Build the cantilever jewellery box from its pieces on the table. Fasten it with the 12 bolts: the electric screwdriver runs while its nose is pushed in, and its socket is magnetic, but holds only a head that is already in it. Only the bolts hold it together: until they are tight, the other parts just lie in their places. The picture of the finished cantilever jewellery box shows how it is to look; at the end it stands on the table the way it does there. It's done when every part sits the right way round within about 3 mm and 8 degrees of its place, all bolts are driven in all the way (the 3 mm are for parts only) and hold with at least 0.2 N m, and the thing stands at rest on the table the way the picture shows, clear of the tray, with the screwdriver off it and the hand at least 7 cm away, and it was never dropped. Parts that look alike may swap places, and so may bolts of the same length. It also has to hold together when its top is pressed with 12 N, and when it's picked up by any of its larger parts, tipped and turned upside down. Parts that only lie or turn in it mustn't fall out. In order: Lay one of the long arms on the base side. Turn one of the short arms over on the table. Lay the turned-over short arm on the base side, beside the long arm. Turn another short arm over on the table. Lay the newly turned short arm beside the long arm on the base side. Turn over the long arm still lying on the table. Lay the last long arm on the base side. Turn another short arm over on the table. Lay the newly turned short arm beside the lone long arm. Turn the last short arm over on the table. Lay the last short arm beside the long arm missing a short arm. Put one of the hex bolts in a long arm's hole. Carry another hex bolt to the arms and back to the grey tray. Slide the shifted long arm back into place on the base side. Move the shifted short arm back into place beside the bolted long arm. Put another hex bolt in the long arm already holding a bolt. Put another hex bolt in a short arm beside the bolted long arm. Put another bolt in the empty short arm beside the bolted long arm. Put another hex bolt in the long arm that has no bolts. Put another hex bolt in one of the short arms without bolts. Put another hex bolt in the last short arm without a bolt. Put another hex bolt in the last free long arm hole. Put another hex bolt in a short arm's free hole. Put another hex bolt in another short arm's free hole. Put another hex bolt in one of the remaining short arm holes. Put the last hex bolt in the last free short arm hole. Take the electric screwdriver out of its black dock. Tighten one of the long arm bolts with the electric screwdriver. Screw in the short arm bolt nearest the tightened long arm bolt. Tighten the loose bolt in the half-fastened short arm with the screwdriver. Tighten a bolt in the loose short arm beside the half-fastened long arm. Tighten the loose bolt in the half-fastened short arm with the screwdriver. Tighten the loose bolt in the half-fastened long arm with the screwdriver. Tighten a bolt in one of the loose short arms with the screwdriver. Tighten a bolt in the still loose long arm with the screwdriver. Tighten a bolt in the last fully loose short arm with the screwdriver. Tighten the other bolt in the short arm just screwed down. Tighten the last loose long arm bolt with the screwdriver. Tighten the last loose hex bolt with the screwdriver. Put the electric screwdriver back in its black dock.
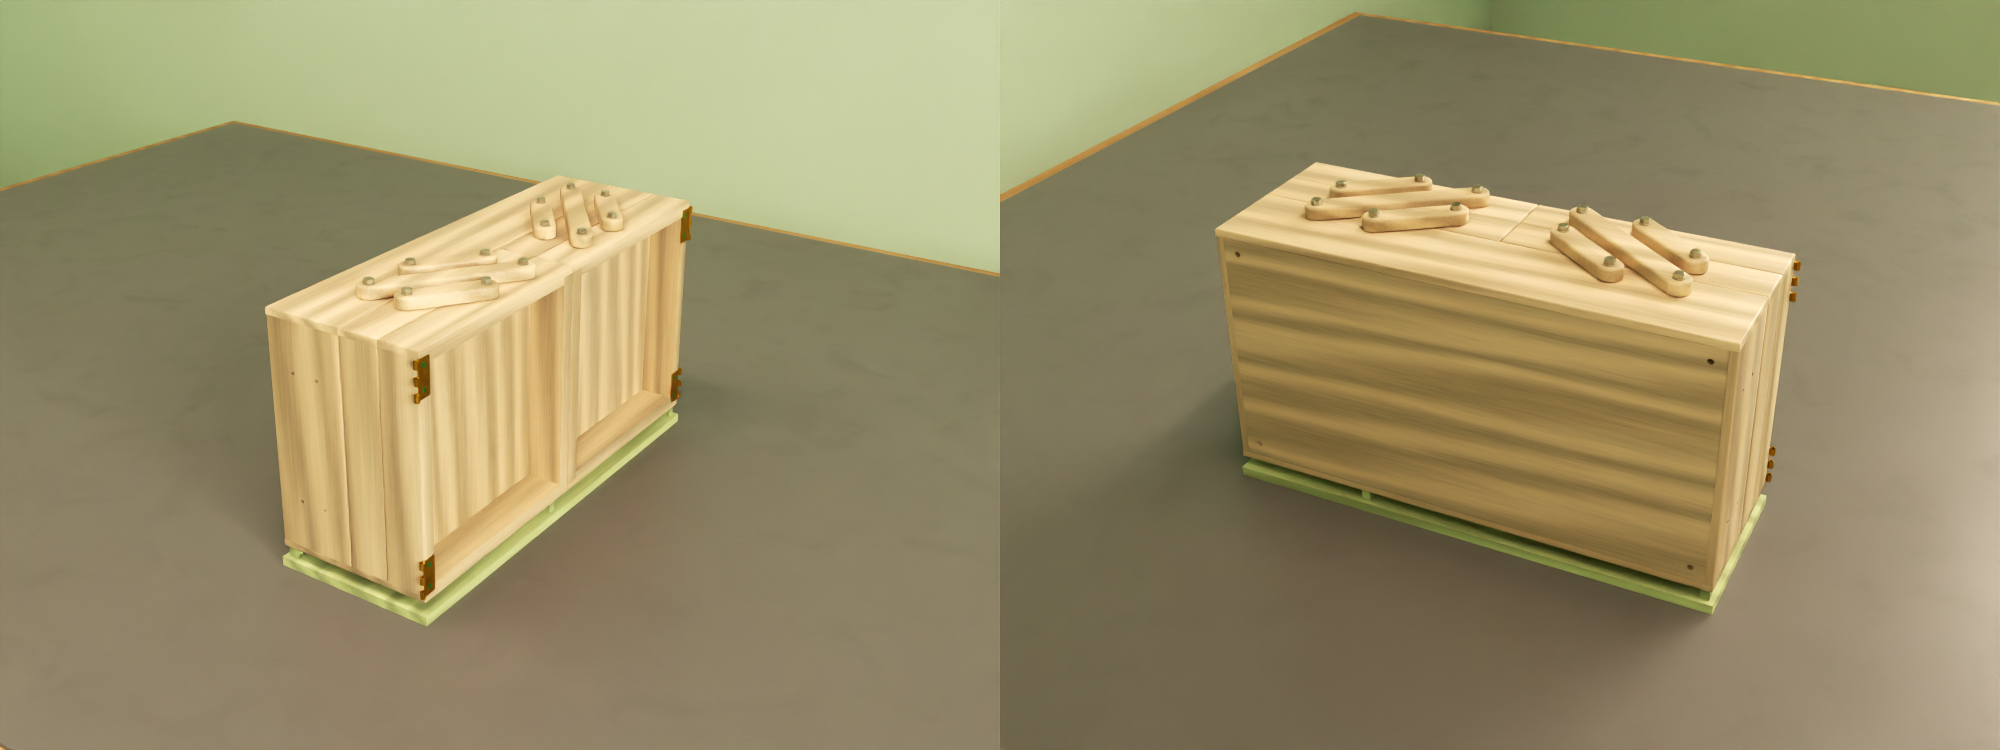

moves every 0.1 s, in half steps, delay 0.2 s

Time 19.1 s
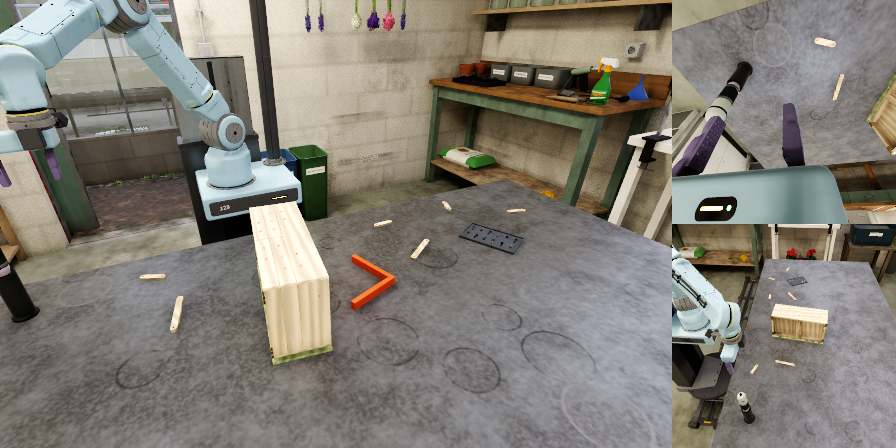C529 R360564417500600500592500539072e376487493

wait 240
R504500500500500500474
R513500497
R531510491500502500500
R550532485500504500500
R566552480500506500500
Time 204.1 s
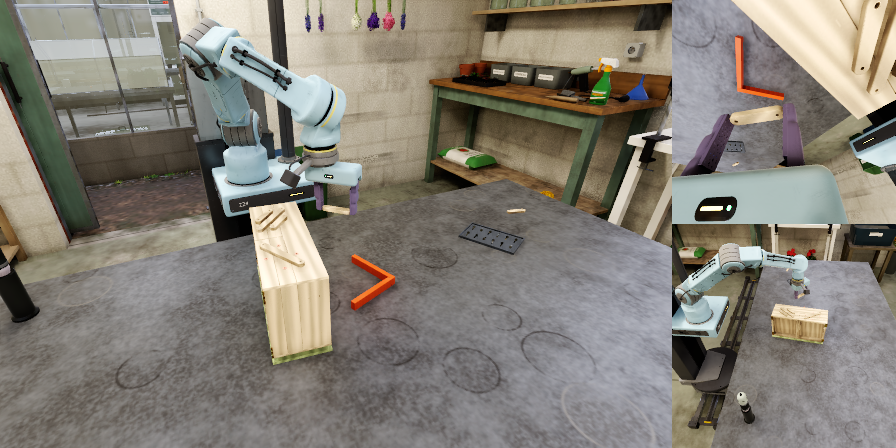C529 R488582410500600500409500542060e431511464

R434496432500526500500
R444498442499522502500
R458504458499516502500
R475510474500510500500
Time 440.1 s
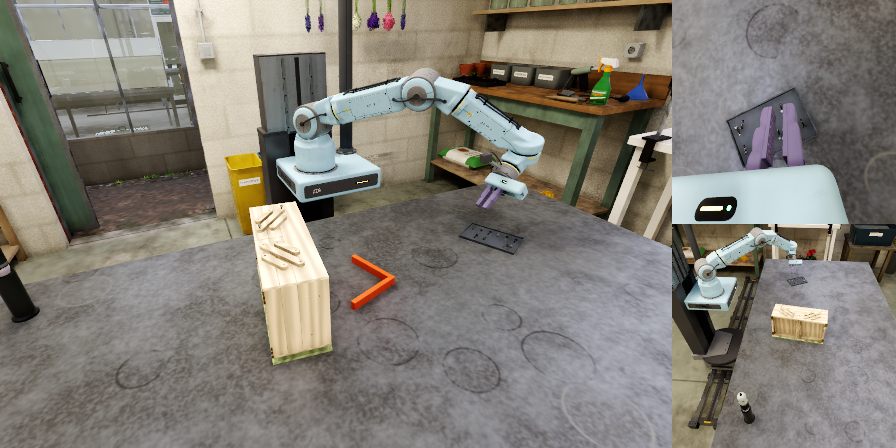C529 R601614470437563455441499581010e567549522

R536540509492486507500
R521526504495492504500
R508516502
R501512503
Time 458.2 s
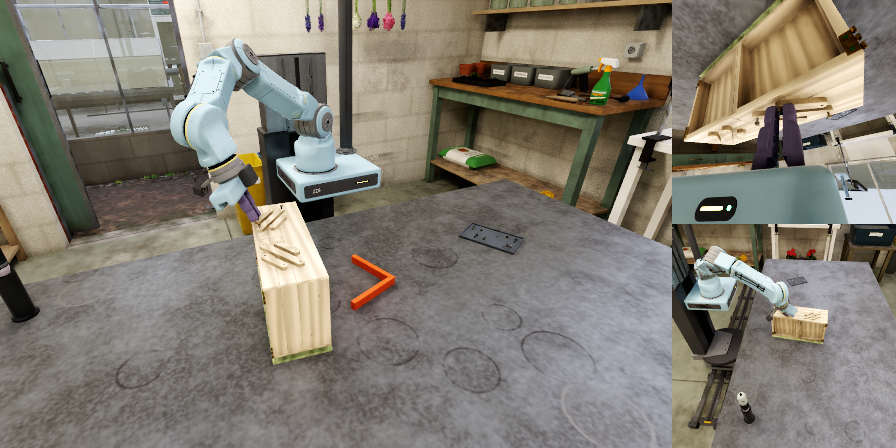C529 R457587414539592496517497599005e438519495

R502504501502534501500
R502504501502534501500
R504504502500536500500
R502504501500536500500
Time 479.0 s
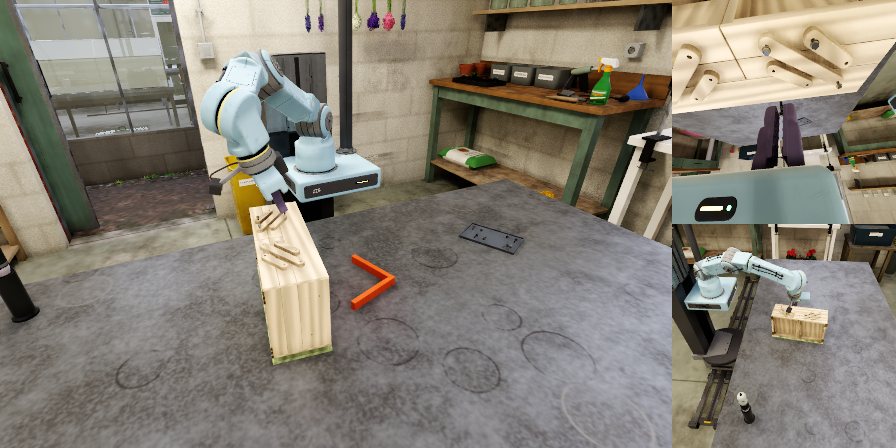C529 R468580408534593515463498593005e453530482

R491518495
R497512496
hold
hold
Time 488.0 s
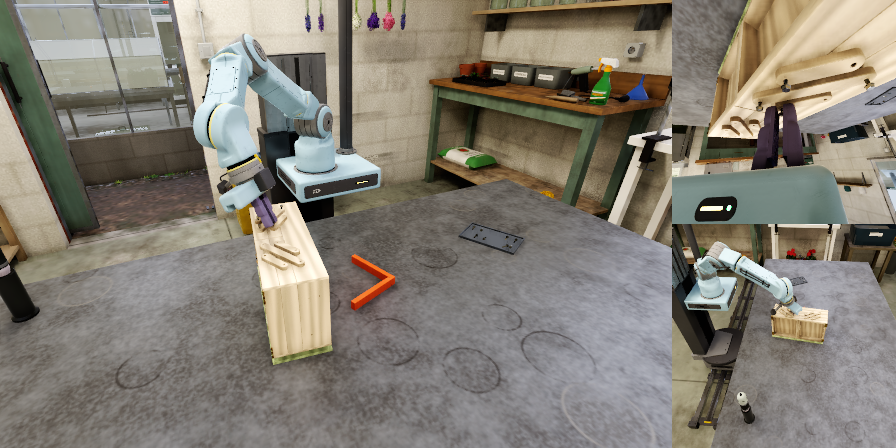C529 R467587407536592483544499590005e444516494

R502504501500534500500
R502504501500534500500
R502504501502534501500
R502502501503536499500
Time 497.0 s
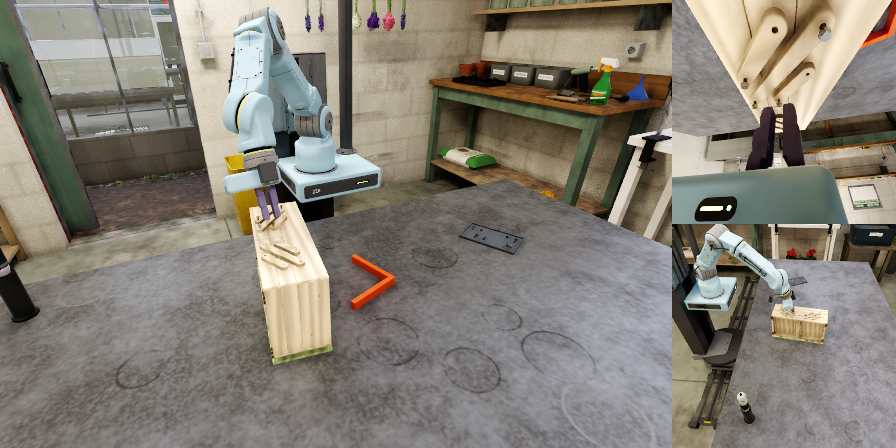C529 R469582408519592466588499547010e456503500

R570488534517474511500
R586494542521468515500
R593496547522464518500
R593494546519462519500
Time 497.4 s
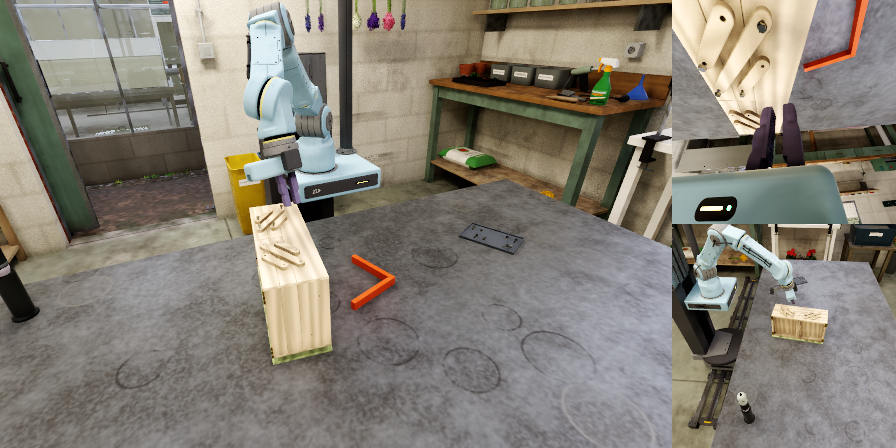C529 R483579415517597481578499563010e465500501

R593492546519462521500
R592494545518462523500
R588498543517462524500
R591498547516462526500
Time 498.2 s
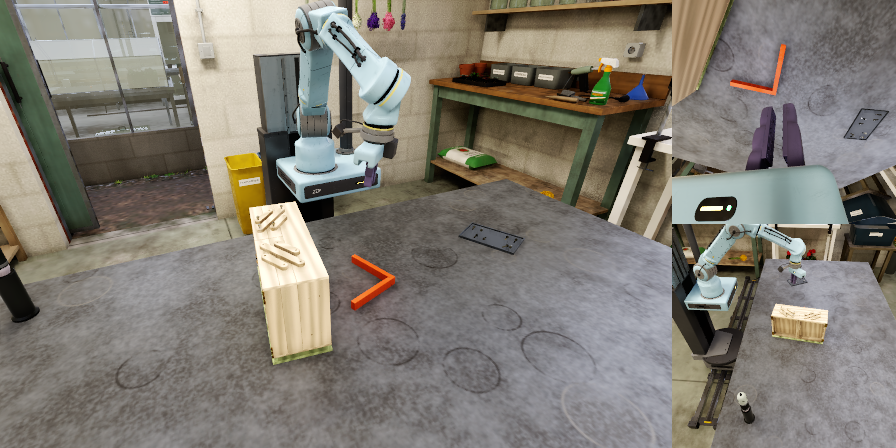C529 R524577437482598506529499596010e494500500

R567500532503472520500
R566506529502474521500e555514503
R572514530502472521500
R577522533502468523500
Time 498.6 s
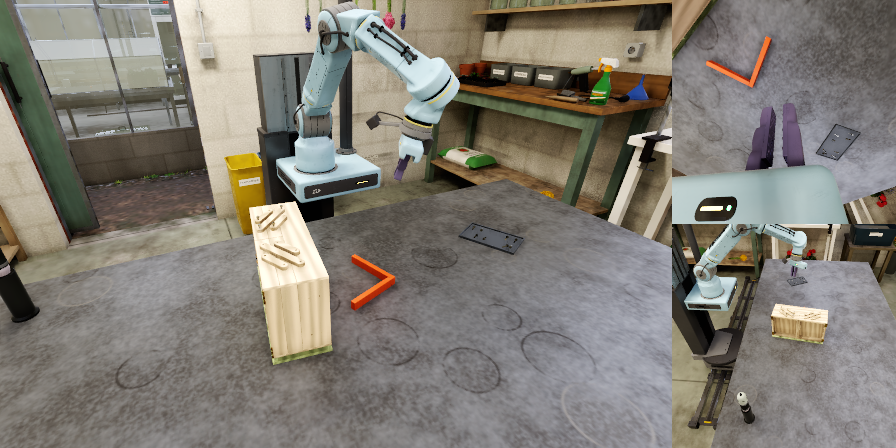C529 R538577443467594504511500599010e507502502

R583530536500466527500
R586538538498466526500
R582546538496466525500
R577550535494468524500
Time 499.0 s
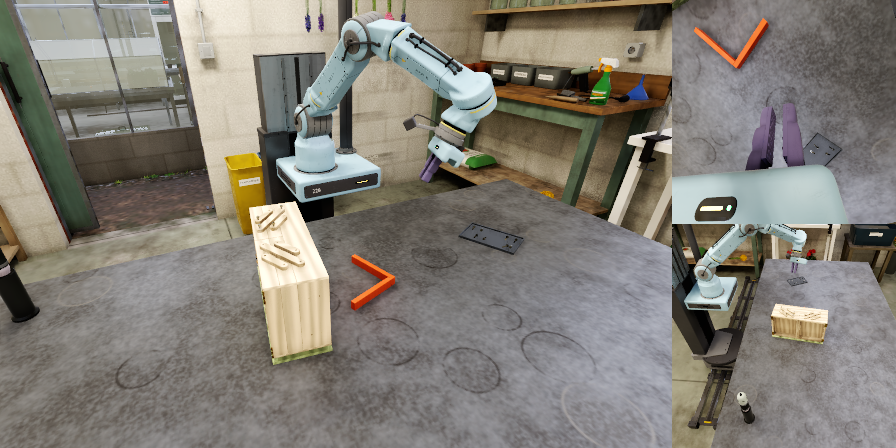C529 R555583450451587494486499599010e524508504

R576556532493468523500
R574562531492470520500
R572568530492470520500
R570570525490472520500
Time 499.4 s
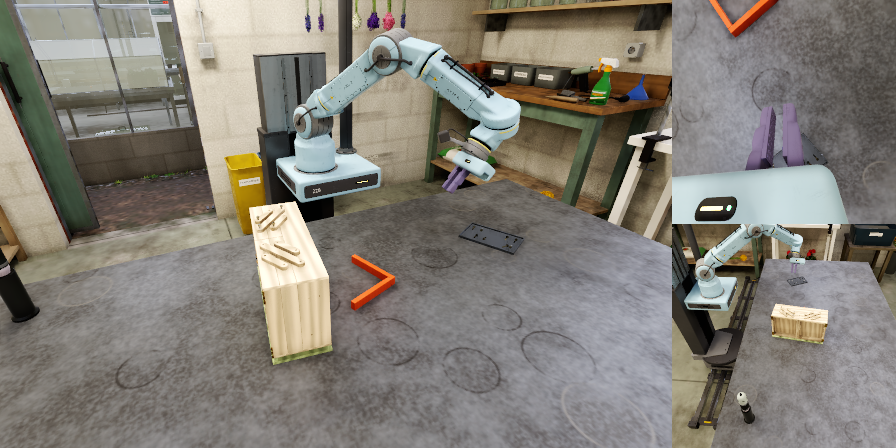C529 R574597458439575474461500592010e542519509

R570570525491472518500
R569570527489474517500
R565570527489474517500e559578530
R563568526488476514500
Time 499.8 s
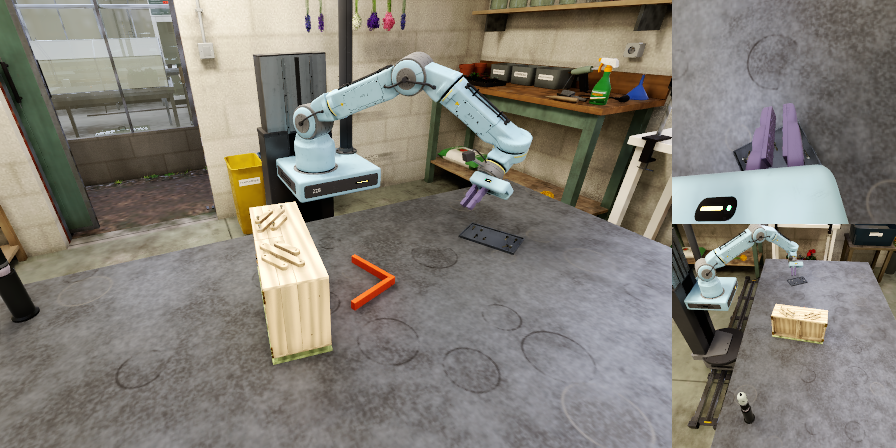C529 R587610463437566459445500584010e558534516

R553558523490480511500
R537542516494484508500
R520528508495490504500
R508518502
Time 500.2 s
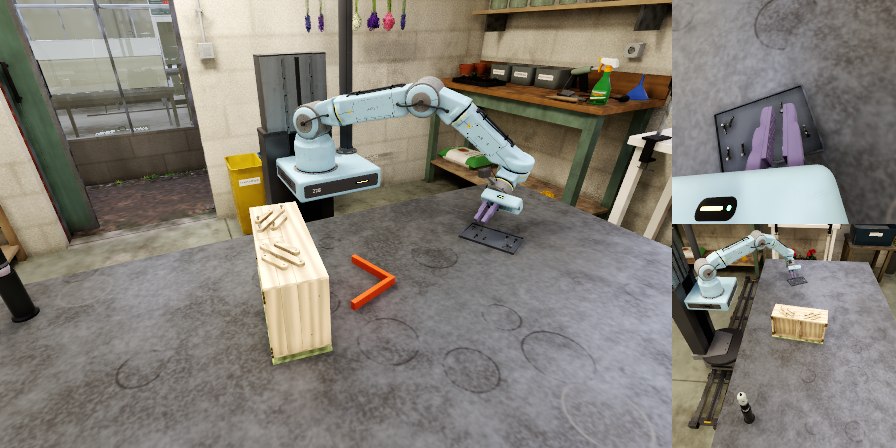C529 R598623468439556445433499574010e567549523

R504512502
R500506500
R500502500
hold
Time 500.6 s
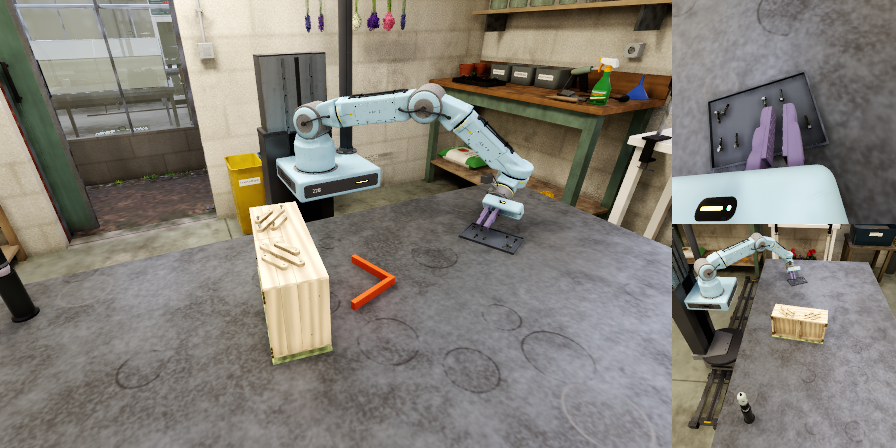C529 R600626469439555443432500573010e568552524

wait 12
R497502496
R489508490500504500500
R481514484500506500500
R481516484500506500500
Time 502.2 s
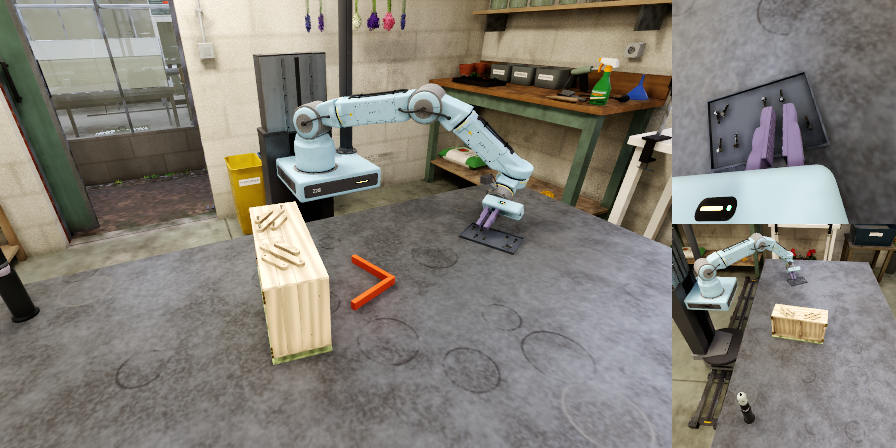C529 R599626468439555444432500574010e568552523

R486512488
R492508494
R496506498
R500504500
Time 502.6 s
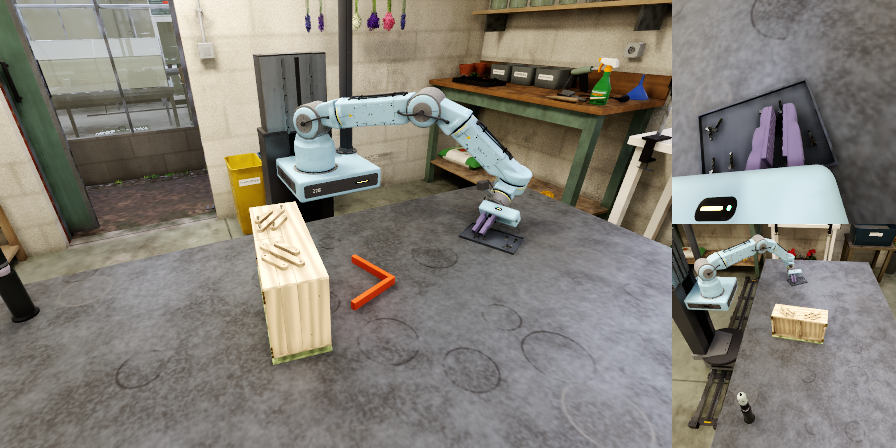C529 R595629465437555446434500576010e567554521

R500504500
hold
R500502500500500500490
hold
hold
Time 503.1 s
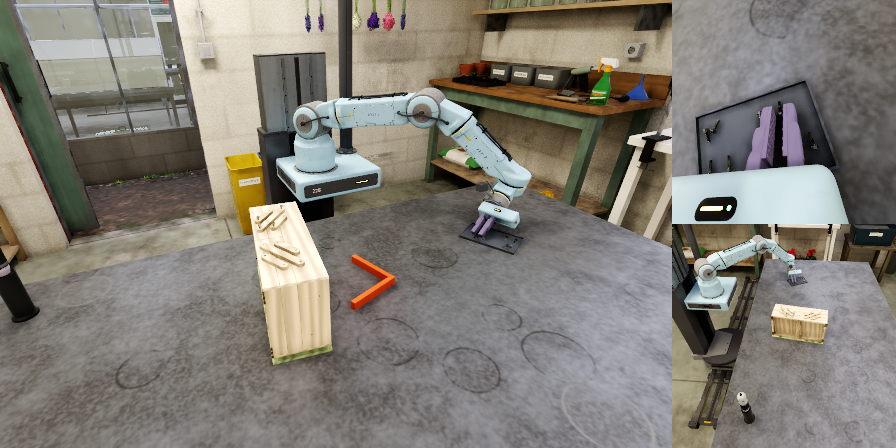C529 R595630465437555445434500575010e567554521

hold
hold
hold
hold
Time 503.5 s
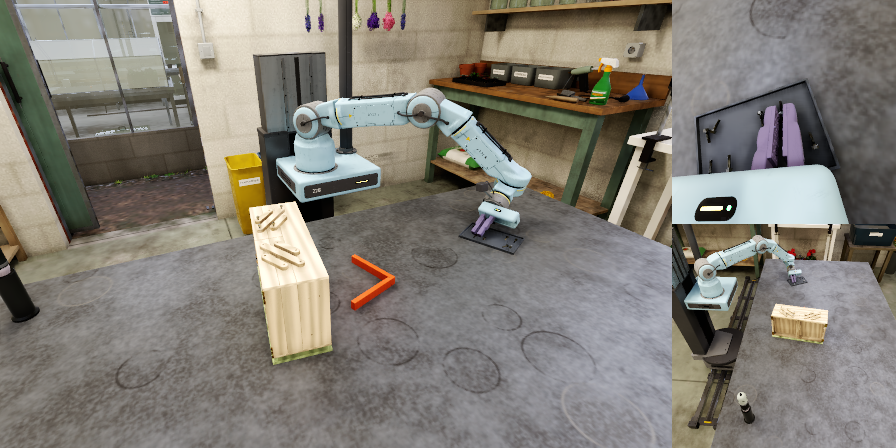C529 R595630465437555445434500575005e567554521

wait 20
R500498500
R500484500
R498468499
R498450499
R499442497
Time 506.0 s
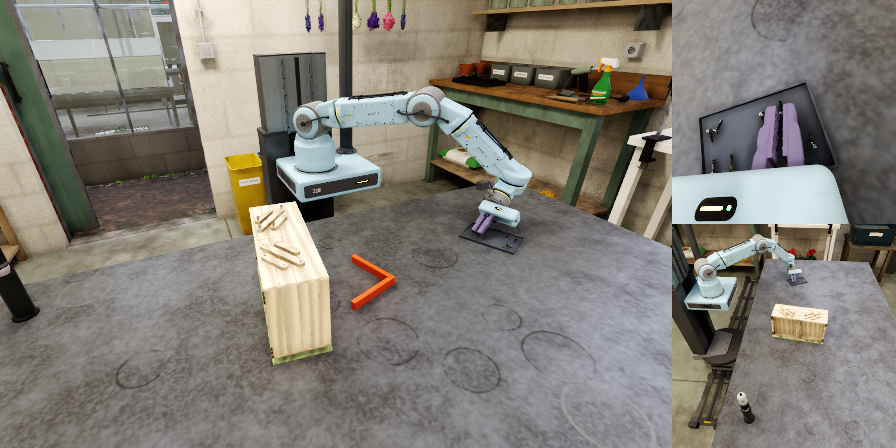C529 R595625465437555445434500575005e567552521

R500450500
R501470503
R502480501
R500488500
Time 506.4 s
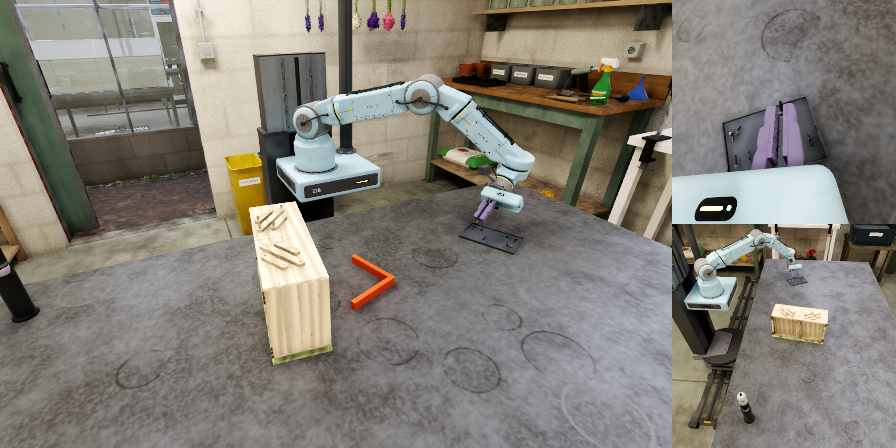C529 R595616465437556446434500575005e565544522

R500494500
hold
hold
hold
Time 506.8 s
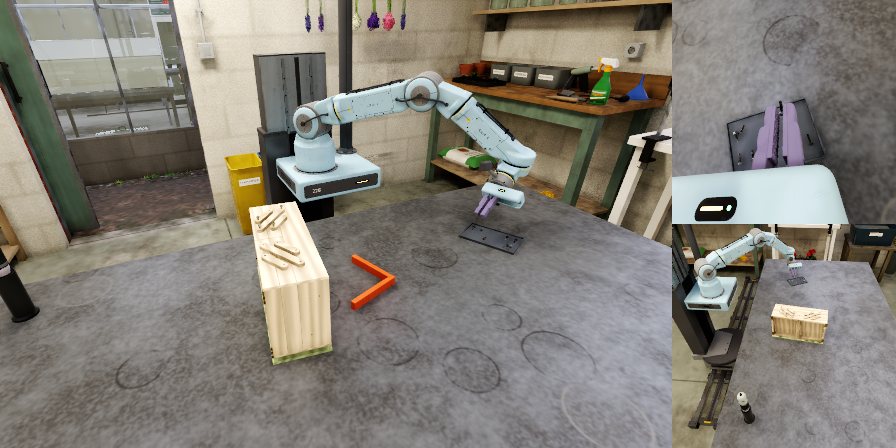C529 R595615465437555446434500575005e565543522

hold
B500493500
B500481500
B500466500
B500454500
B499446499
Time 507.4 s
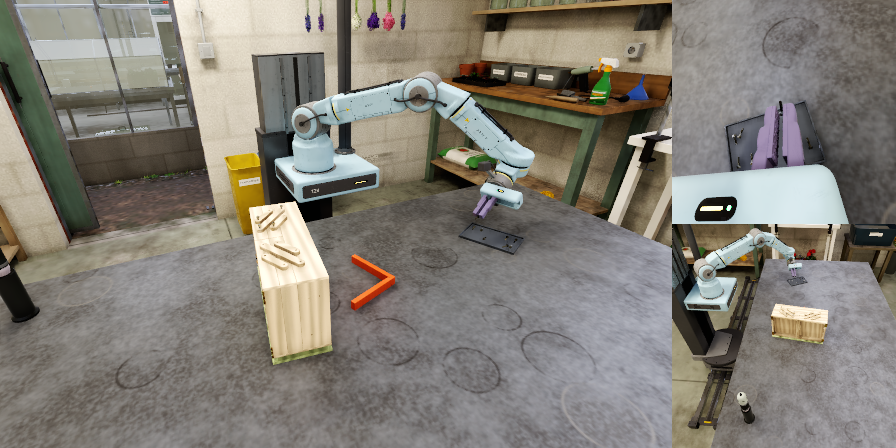C529 R589615462437555445434500575005e558543519

B499443499
B500444500
B500449500
R500500500 B499458499
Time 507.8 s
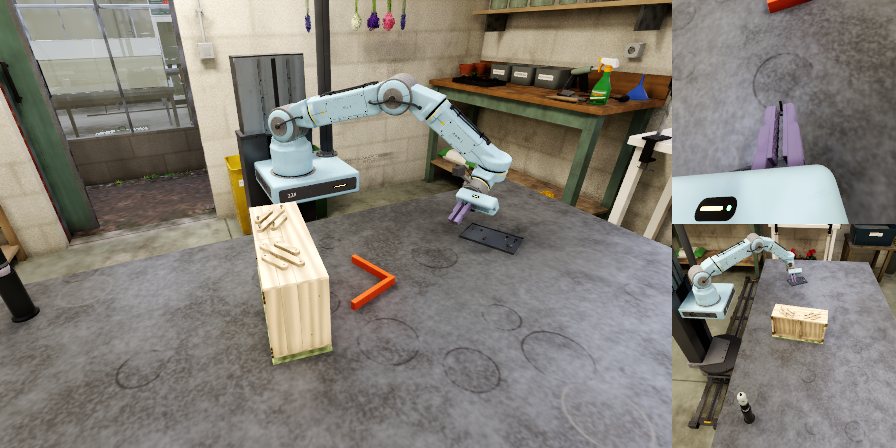C529 R569615453437555446435500576005e536543510

B499471499
B500485500
hold
R502500501
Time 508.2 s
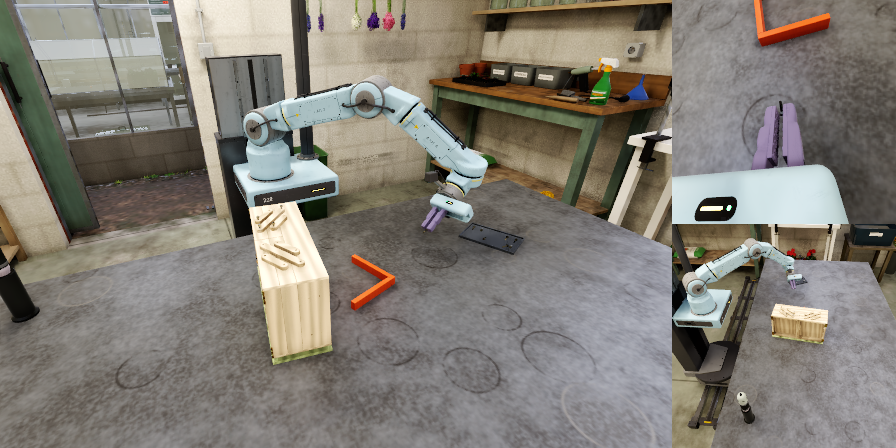C529 R553615446437556446435500576005e523543504

hold
hold
hold
hold
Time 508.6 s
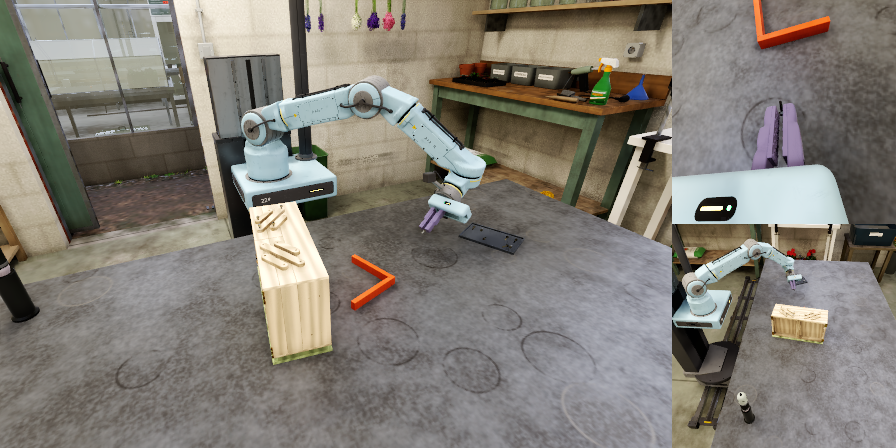C529 R554615447437555446435500576005e524543505

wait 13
R495494497501500498500
R487486491505502496500
R473470482509504491500
R459456475512504486500
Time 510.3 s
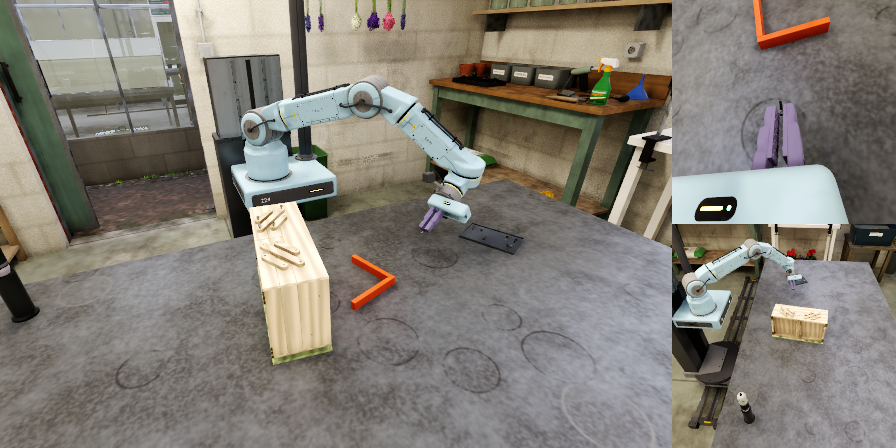C529 R553614446438556446435500576005e522541503

R448442469515506483500
R443434466516506481500
R442434464517506480500
R437434461518506478500
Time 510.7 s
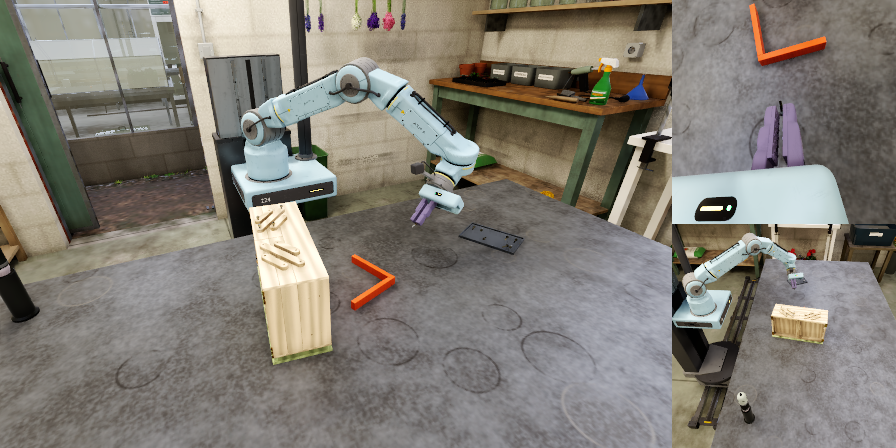C529 R542602440443569455438499578005e510525497

R436438458518508478500
R435444460518508478500
R431450460519508476500
R427456458520508474500e409464467
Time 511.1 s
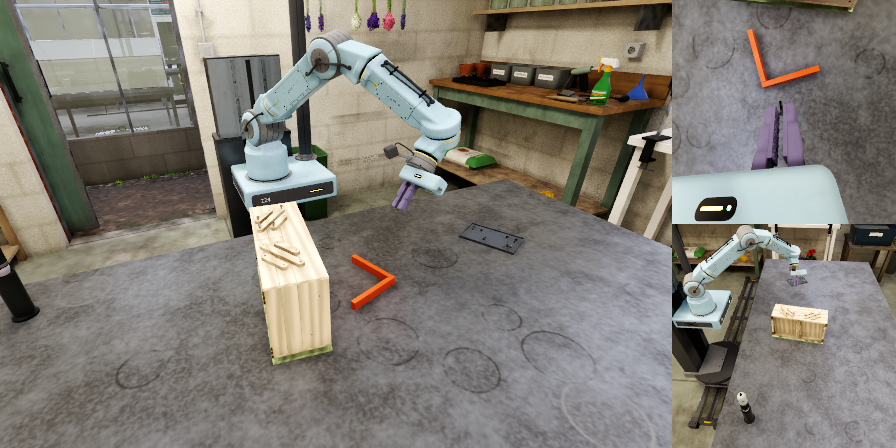C529 R528588431454583468442498581005e492512490

R431464455520508474500
R431474455518510473500
R438484459517508475500
R446492465515506479500
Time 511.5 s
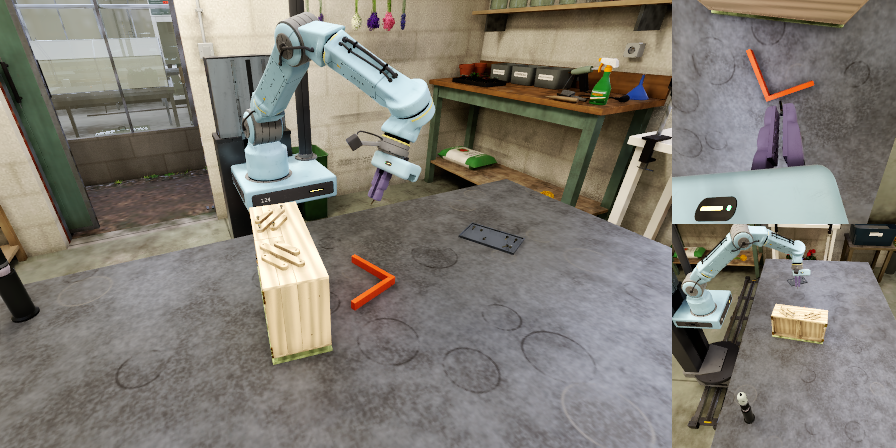C529 R513581422469594483446497584005e474506484

R446500465513506480500
R435502460515508476500
R424502454517510471500
R424502450518510469500
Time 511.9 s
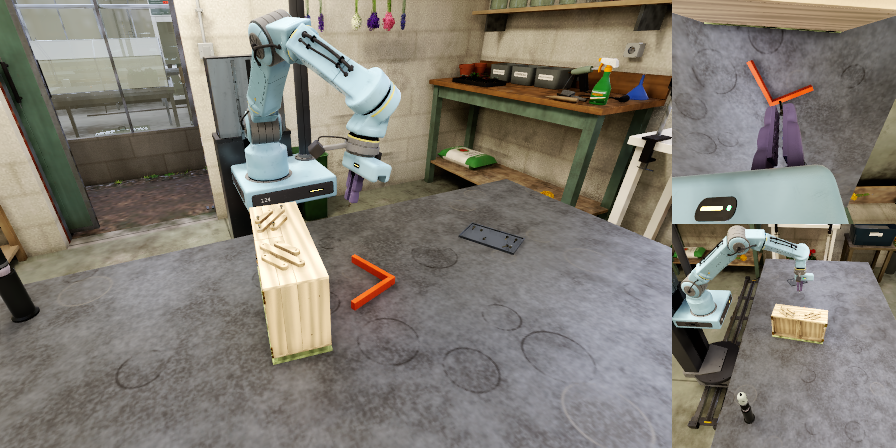C529 R503580415483598494450497586005e460506478

R424504450518510469500
R423504449518510469500
R423502449516510468500
R422502446517512466500
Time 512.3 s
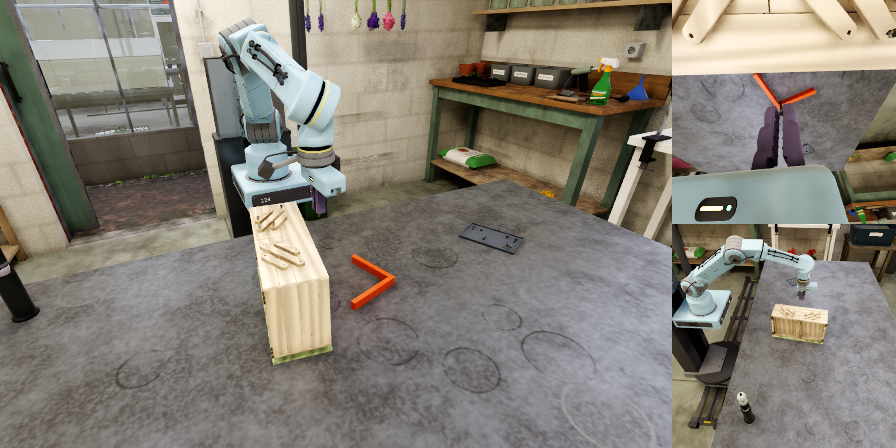C529 R486580404506600508455496589005e444513470

R426500451516510470500
R436500458513508475500
R455504470510506480500
R474514480505504489500
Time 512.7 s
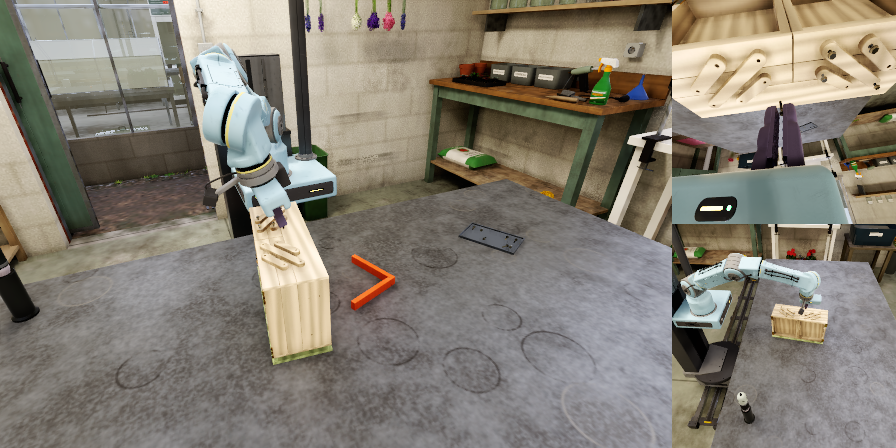C529 R470580393529594518461495592005e433527462

R489518490503502495500
R496516495
R496512498
hold
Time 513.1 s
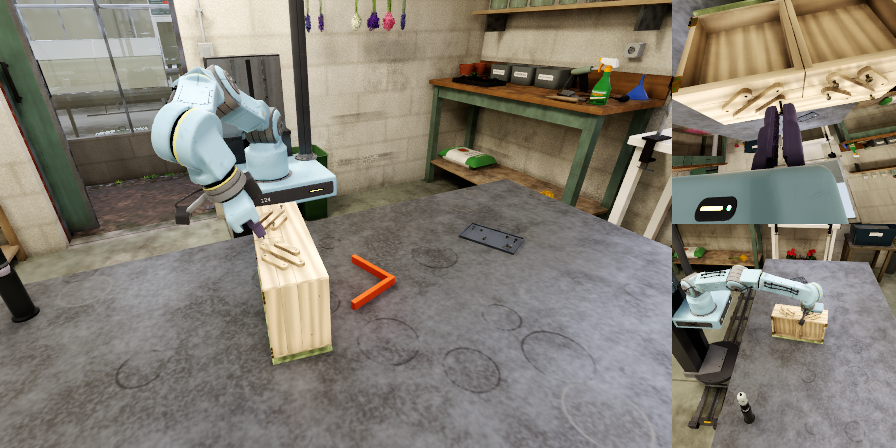C529 R464583389537590521463494593005e432533459

hold
hold
hold
hold
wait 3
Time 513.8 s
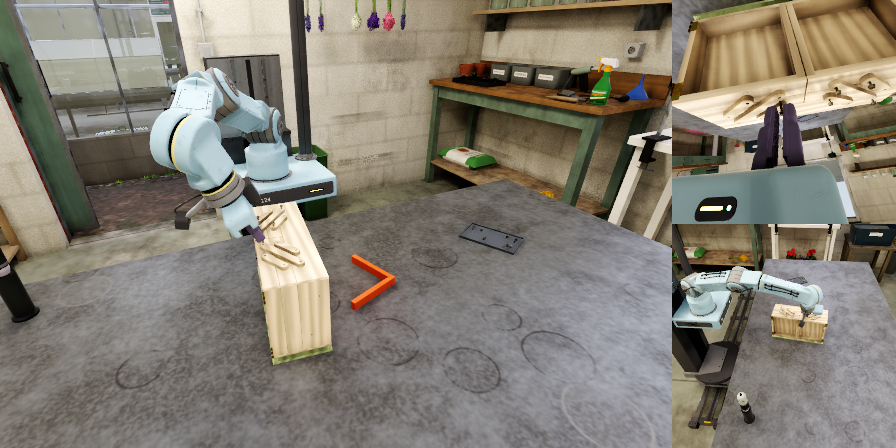C529 R464584389537591521463494593005e431534459

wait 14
R500502500
hold
R500504500
hold
R500502500
R500502500
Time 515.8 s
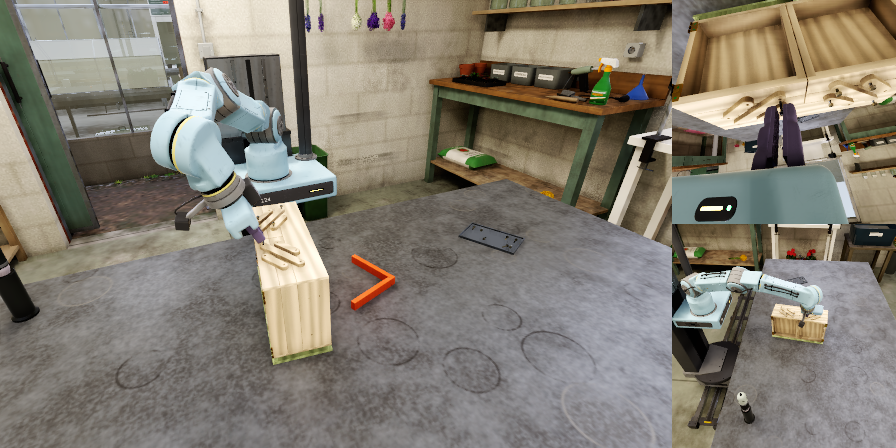C529 R464584389537591521463494593005e431534459

hold
R500502500
R500502500
hold
R498502499
